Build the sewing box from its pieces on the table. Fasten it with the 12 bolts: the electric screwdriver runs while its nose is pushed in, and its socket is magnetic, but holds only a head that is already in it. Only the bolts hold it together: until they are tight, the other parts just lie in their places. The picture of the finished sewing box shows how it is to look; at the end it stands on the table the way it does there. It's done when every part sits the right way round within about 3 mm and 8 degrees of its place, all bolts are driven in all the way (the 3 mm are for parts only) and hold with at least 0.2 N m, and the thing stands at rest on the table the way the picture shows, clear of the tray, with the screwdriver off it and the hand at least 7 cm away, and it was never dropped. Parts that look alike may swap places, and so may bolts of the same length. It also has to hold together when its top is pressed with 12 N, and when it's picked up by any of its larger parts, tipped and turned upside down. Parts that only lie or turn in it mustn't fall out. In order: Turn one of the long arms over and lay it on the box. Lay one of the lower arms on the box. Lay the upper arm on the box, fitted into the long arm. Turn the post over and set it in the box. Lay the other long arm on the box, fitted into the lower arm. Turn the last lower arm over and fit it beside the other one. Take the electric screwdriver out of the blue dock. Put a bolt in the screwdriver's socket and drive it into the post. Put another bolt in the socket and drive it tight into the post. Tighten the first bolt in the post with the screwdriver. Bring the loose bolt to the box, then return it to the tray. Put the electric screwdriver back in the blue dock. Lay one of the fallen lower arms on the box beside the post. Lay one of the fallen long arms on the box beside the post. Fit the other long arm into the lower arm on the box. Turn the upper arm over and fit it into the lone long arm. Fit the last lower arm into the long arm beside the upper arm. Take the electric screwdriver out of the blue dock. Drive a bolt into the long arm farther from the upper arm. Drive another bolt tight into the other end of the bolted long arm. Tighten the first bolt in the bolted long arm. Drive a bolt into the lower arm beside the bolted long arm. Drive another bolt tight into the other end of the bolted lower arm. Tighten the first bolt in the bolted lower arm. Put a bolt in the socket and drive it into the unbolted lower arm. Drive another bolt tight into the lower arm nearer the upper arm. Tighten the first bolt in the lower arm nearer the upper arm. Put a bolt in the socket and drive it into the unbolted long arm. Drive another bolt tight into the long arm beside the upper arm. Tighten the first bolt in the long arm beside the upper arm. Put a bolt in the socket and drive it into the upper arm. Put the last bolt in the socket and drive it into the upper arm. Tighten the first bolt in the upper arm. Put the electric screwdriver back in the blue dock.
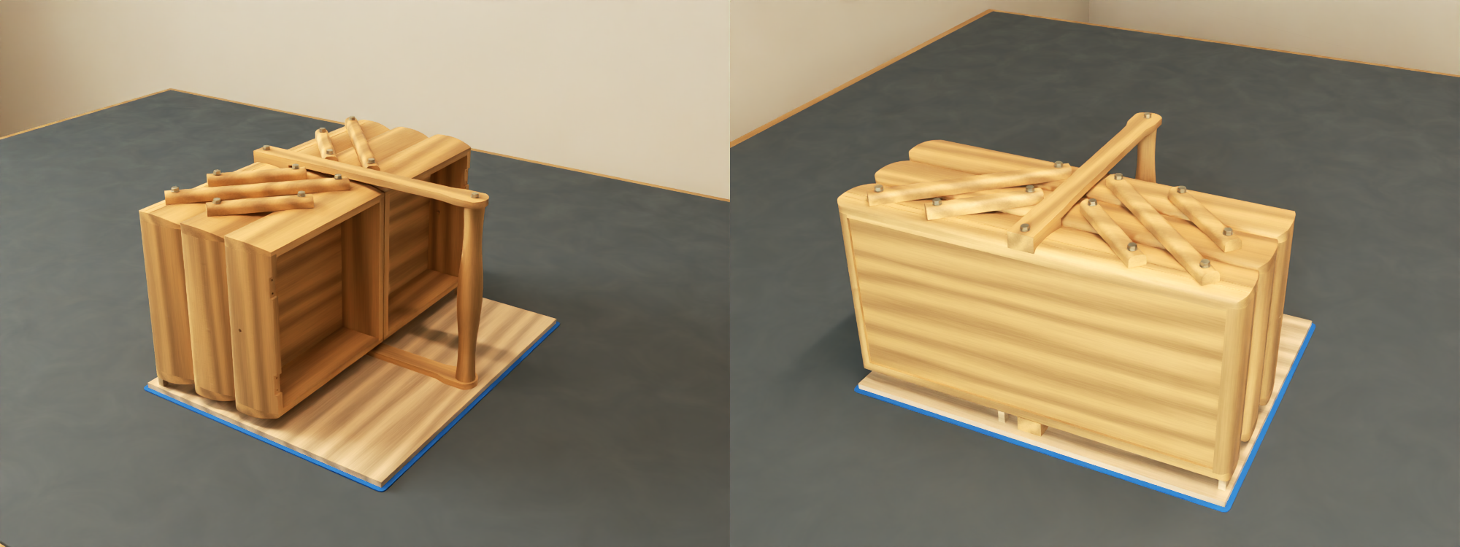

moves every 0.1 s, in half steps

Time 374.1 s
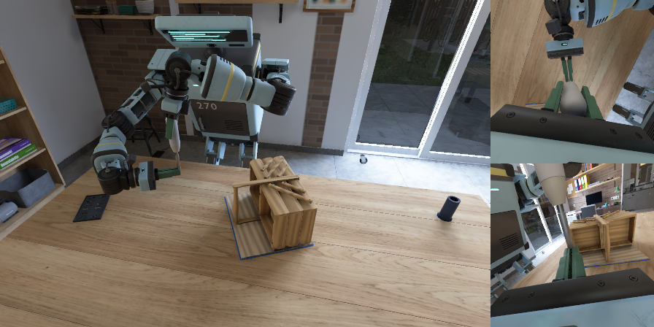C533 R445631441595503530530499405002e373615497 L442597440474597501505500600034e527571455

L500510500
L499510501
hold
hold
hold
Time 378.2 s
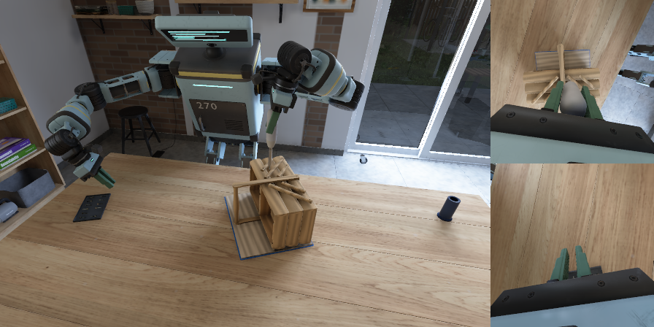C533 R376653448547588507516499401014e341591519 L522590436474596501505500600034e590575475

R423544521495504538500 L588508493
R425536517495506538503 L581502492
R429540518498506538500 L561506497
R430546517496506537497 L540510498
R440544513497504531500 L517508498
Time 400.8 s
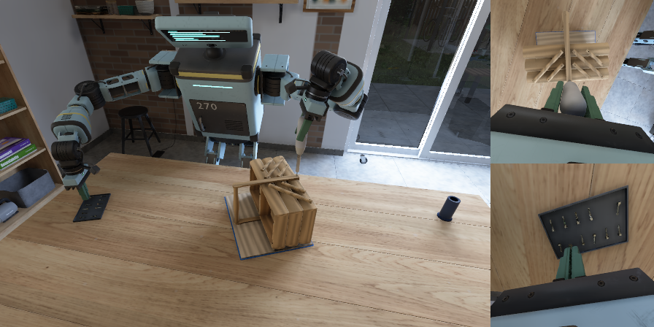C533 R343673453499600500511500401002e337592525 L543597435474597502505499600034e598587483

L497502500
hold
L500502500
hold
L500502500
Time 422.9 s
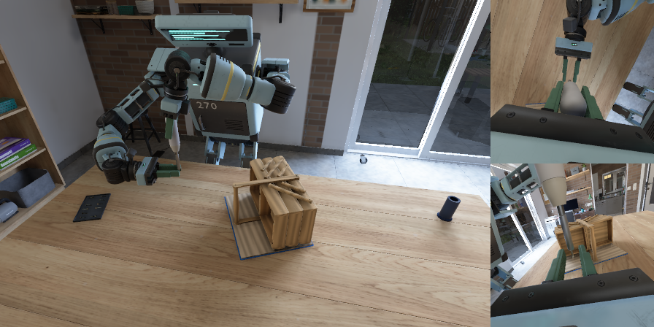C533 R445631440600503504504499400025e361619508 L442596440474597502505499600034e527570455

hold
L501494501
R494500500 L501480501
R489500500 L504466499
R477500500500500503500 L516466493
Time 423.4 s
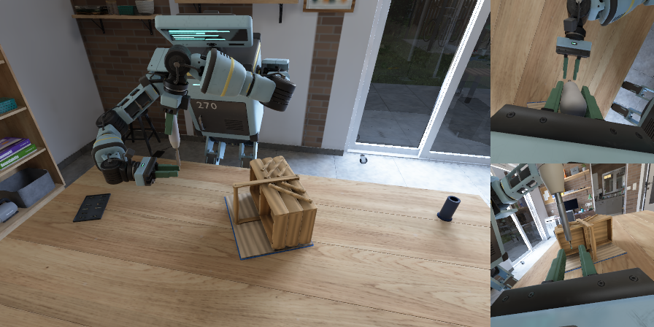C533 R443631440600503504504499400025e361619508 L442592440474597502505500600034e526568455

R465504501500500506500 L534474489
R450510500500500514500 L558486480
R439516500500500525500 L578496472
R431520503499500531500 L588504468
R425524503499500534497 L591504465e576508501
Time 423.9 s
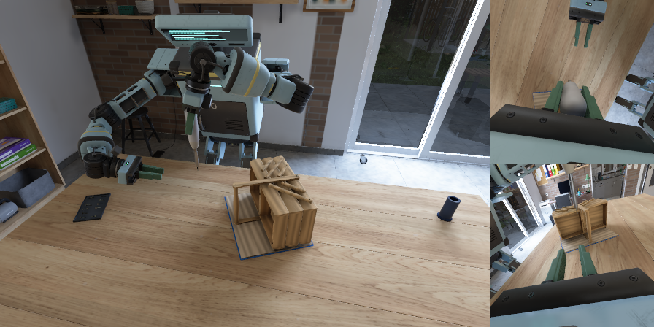C533 R427635440597523504504499400025e354612511 L461590433474597502505500600034e540569455

R424526504499500537507e472454508 L591504465
R422524506499500540500 L590502466e568510510
R419518503496498540497 L587498469
R422538506502498540500 L584518472
R421526501501500538500 L564508474
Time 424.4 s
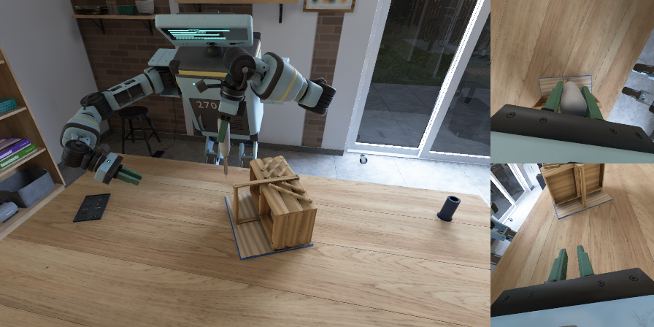C533 R406642440582556504505500400019e348601513 L485592425474597502505499600034e559572458

R419526503498500538497 L544508482
R421528504498500538500 L523508492
R421528504499500540497 L509508497
R422530506501500538500
R419532505501500538500
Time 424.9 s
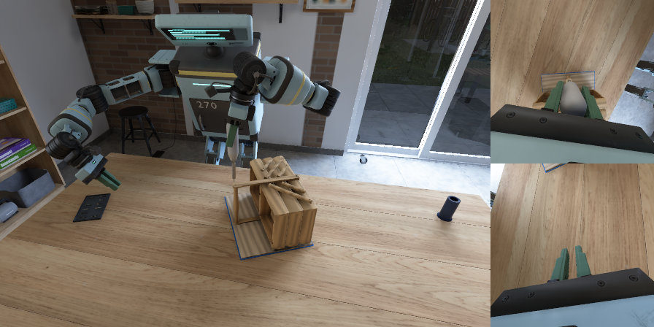C533 R384650441557582503505500400013e344594515 L490595423474597502505499600034e563574459

R421534507498500538500
R422536506498500538500
R424536504499500540500
R425540503499500540503
R426544504499500540500
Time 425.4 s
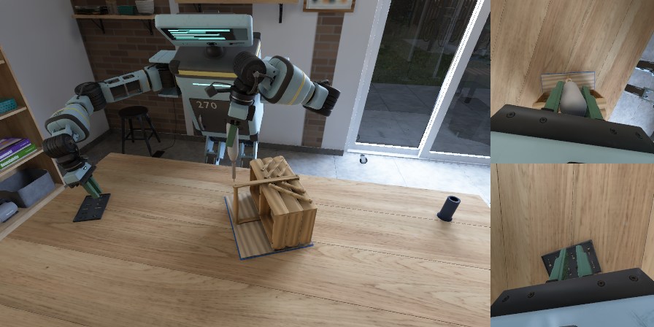C533 R360662442521598501505500400016e343591516 L490594424474597502505499600034e563574459

R429544504499500537497
R442542503499500531500
R455542502500500525500
R473532501498500518500
R487520501500500511500
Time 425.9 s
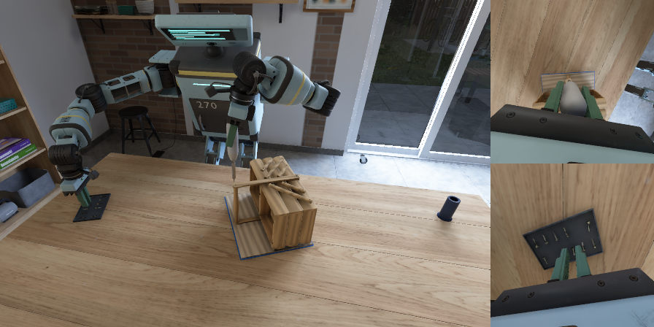C533 R350671442501600500505500400013e344592515 L490594423474597502505499600034e563574459

R496508501
R499502501500500500503
hold
R500500500500500500497
hold
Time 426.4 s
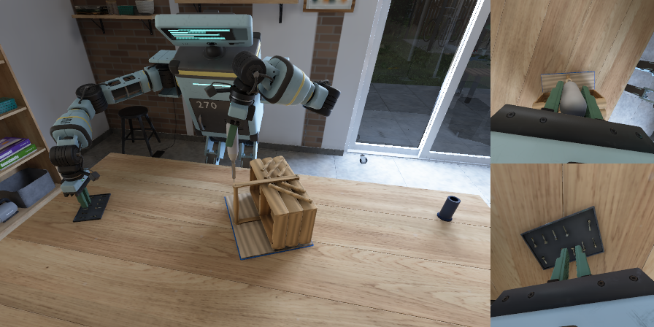C533 R350672442500600500505500400013e344593515 L490594424474597502505499600034e563574459

hold
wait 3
R500500500500500500503
hold
R500500500500500500497
hold
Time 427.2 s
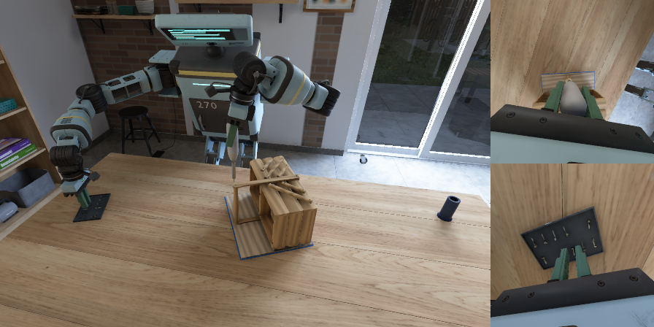C533 R350672442500600500505500400014e344592515 L490594424474597502505499600034e563574459

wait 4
R499500501500500500503
hold
R501500501500500500497
hold
R500500500
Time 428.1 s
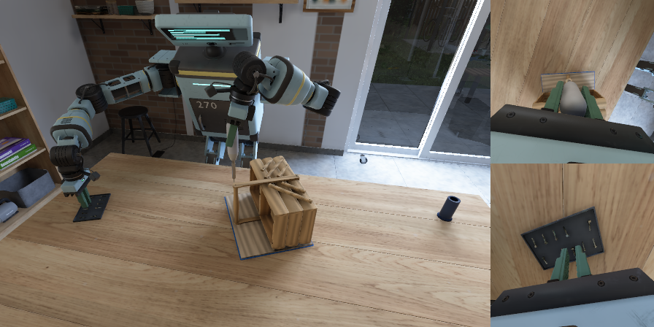C533 R350672442500600500505500400014e344593515 L490594424474597502505499600034e563574459

hold
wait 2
R497502500
R494504500500500500503
R493506501
R493506501
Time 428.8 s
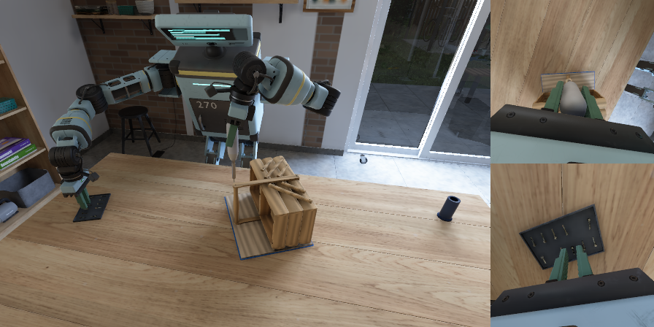C533 R349672442500600500505500400017e344593515 L490594424474597502505499600034e563574459

R492506500500498500497
R492506500
R492506500
R492506500
R492508500
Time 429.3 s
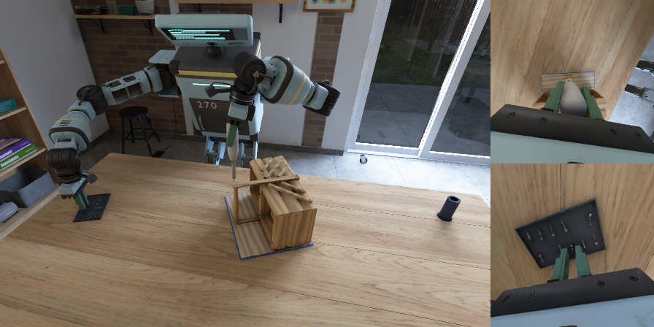C533 R346674442500600500506500400014e345594515 L490594424474597502505499600034e563574459

R492508500
R494508500500500500503
R497508500
R499510501500500500497
R500508500
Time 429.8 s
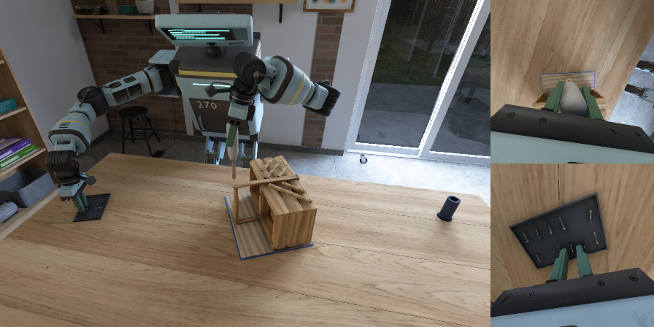C533 R345677442500600500506500400017e345595514 L490594424474597502505499600034e563574459

R500506500
R500504500
hold
R500502500
R500504500
R500500500500500500503
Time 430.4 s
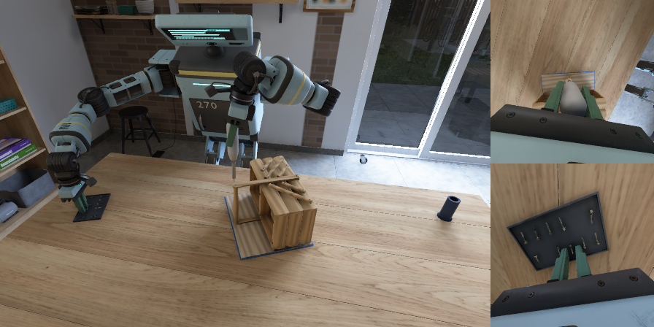C533 R345678442500600500506500400014e346596514 L490594424474597502505499600034e563574459

hold
R500500500500500500497
hold
R500500500500500500497
hold
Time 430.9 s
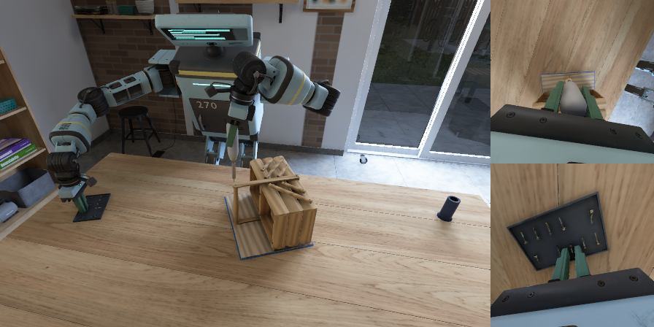C533 R345678442500600500506500400011e346596514 L490594424474597502505499600034e563574459

hold
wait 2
R500500500500500500497
hold
R500500500499500501497
hold
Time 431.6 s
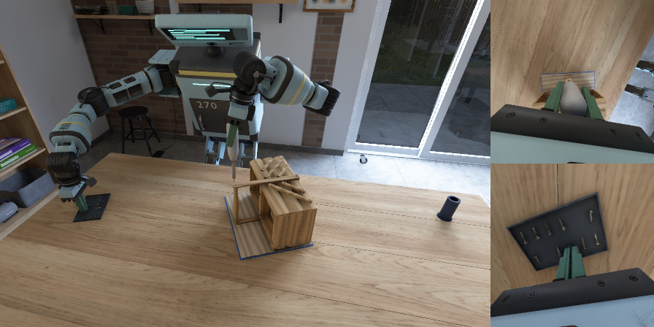C533 R345678442499600500506500400002e346596514 L490594424474597502505499600034e563574459

hold
R499496501
R499492501
R500488500
R500484500
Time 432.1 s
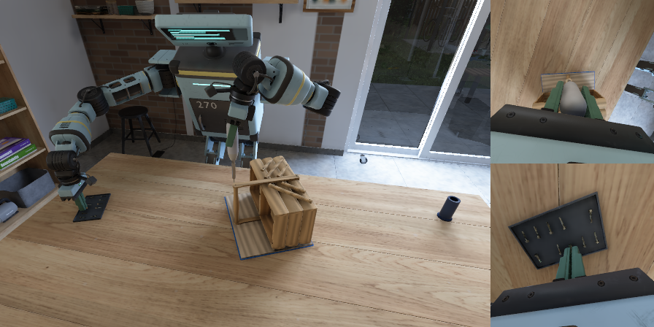C533 R345676442499600499506499400002e345595515 L490594424474597502505499600034e563574459

R500482500
R500486500
R500492500
hold
hold
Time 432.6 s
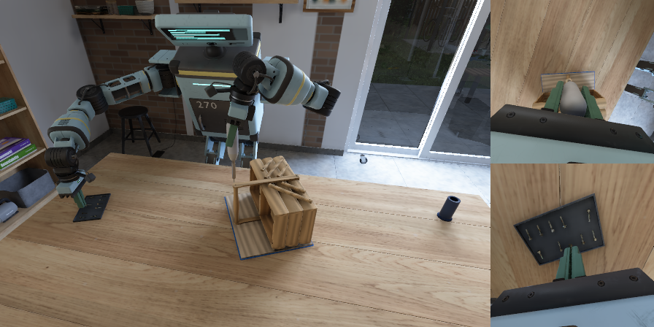C533 R345673442499600500506500400002e344594515 L490594424474597502505499600034e563574459

hold
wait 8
Le496508499
Le489524494
Le482534493
Le479538493
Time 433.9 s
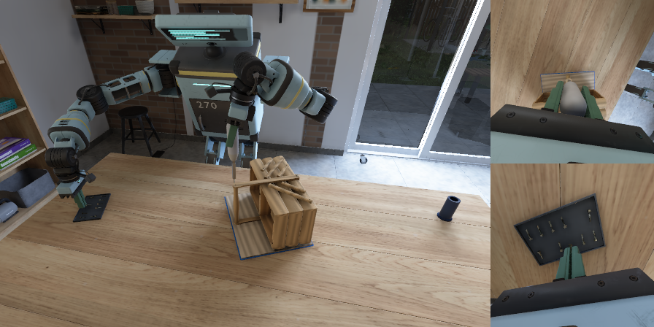C533 R345673442499600499506500400002e344594515 L490594424474597502505499600034e561579458

Le477534494
Le475538494
Le475534494
hold
hold
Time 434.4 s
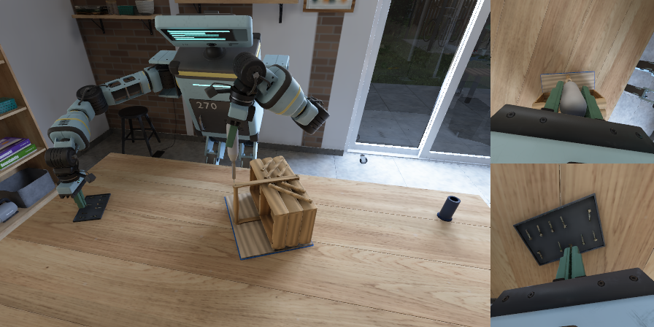C533 R345673442499600500506500400002e344594515 L490595423474597502505499600034e555588456

hold
hold
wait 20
L503500500
L510504499
L510506499
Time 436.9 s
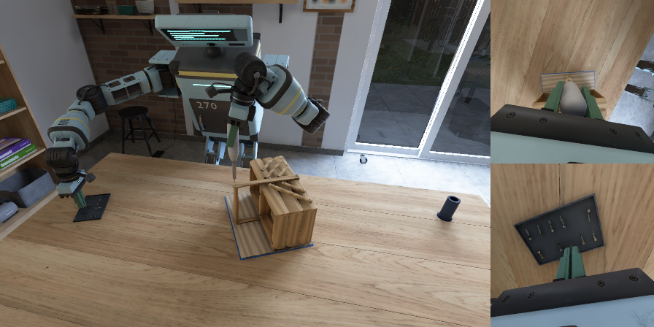C533 R345673442499600499506500400002e344594515 L491595423474597502505499600034e557588457

L506504500
L501502501
hold
hold
hold
hold
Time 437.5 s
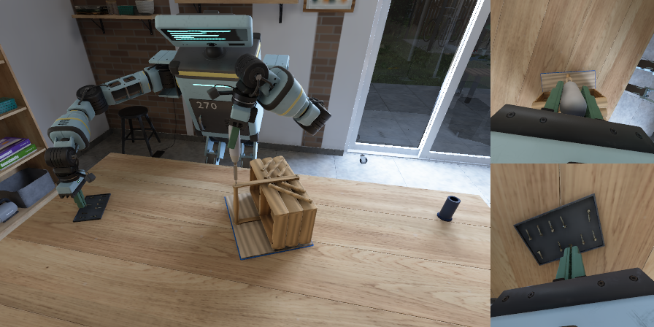C533 R345673442499600499506500400002e344594515 L491596424474597502505499600034e557588457

Le493508501
hold
L500500500
hold
L499500499
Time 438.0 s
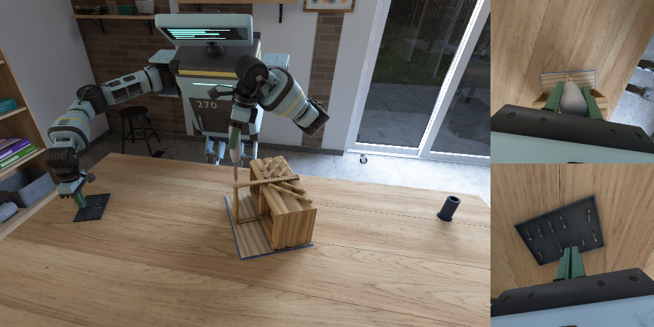C533 R345673442499600500506500400002e345594515 L491596423474597502505499600034e556590457

L497500500
L497502500
L499502501
L499502501
L500502500
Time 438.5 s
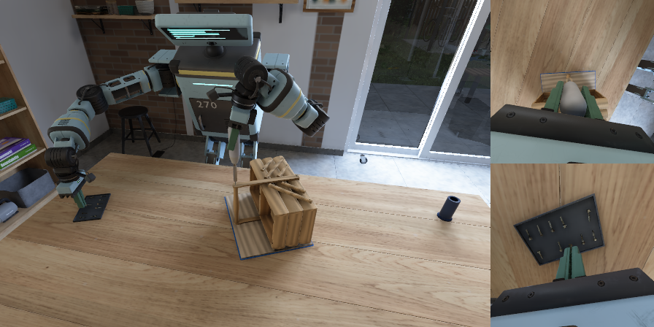C533 R345673442499600500506500400002e345593515 L491597423474597502505499600034e556590457

L500502500
L500502500
hold
L500502500
hold
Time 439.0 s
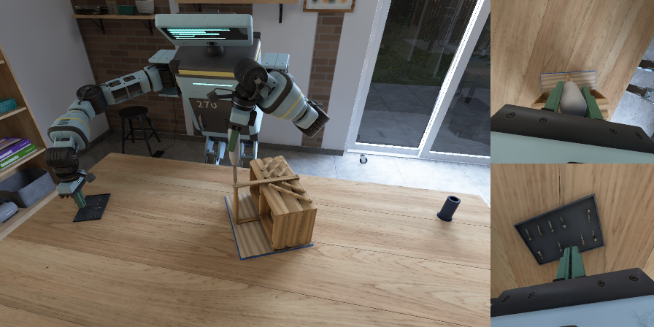C533 R345673442499600499506500400002e345593515 L491599423474597502505499600034e556591457

L501502501
L501502501
hold
L500500500
L500502500
L500504500
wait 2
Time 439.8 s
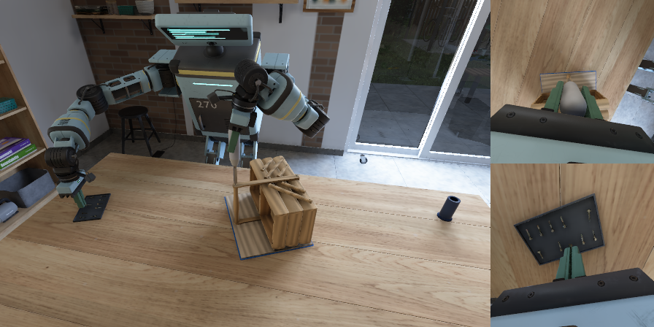C533 R345673442499600499506500400002e345593515 L491599423474597502505500600034e557591457

hold
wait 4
Le493512498
hold
L500502500
L500500500
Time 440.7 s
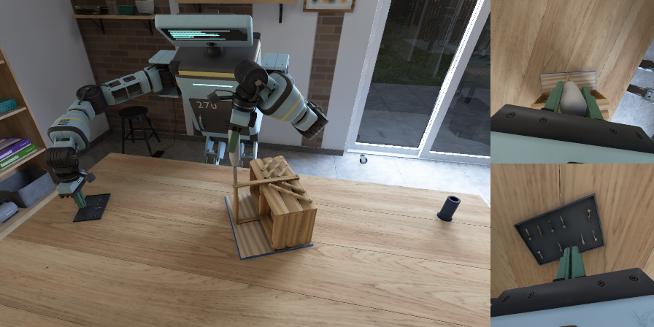C533 R345673442499600499506499400002e344594515 L491599423474597502505499600034e556593457

L499500499
L500500497
L500500497
hold
L501498499
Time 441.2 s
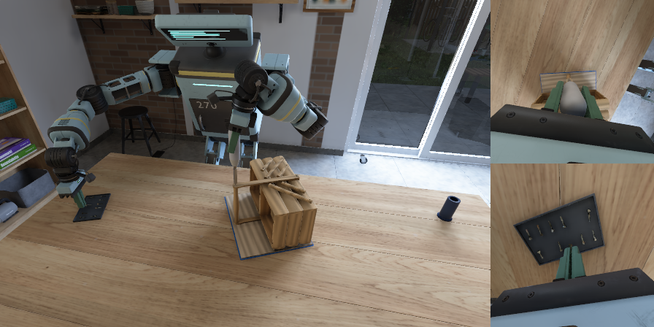C533 R345673442499600499506500400002e344594515 L491599423474597502505499600034e555593457

L503500500
L503500503
hold
L500500503
L497500503
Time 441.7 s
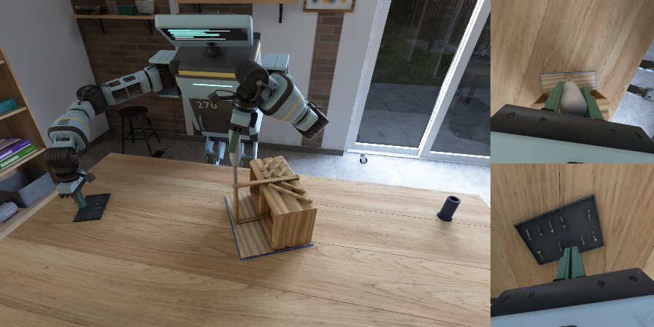C533 R345673442499600499506500400002e344594515 L491599423474597502505500600034e556593457

L496500501
L497500500
L497500497
L500500497
L500500497
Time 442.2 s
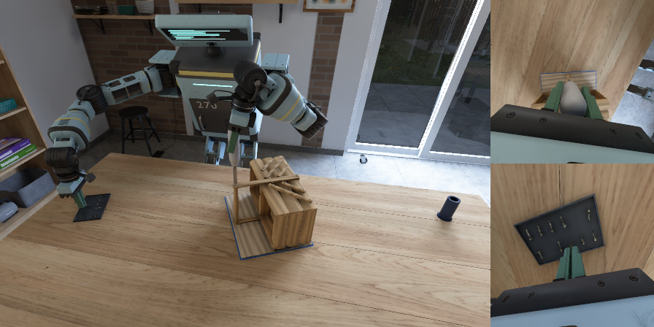C533 R345673442499600499506500400002e344594515 L491599423475597502505499600034e555593457

L503500497
L503500500
hold
L501500501
hold
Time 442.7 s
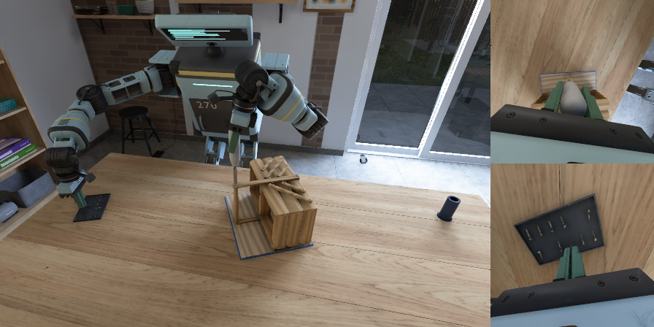C533 R345673442499600499506500400002e344594515 L491599423474597502505499600034e556593457

L500500500
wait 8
L500502500
L500506500
L500508500
L500510500
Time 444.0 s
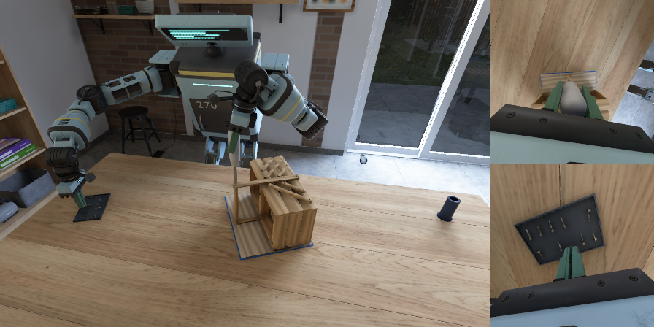C533 R345673442499600499506499400002e344594515 L491600423474597502505500600034e556593457

hold
L500508500
L500508500
L500510500
hold
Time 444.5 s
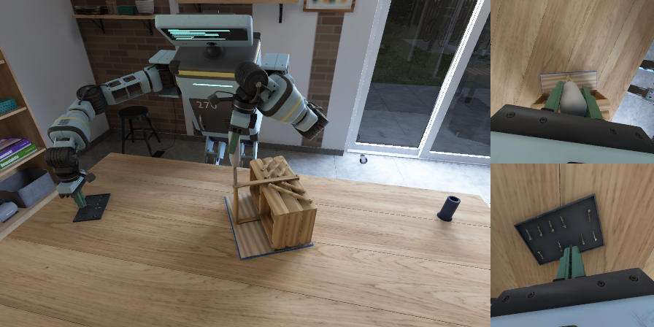C533 R345673442499600499506500400002e344594515 L491600423474597501505500600034e556593457

hold
L499510499
hold
L500510500
hold
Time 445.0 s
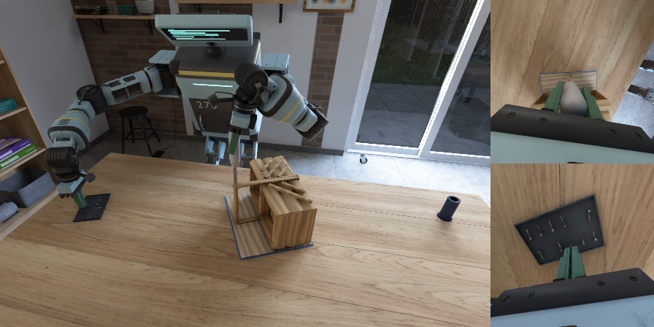C533 R345673442499600499506499400002e344594515 L491601423474597501505500600034e556594457

hold
L500510500
hold
hold
hold
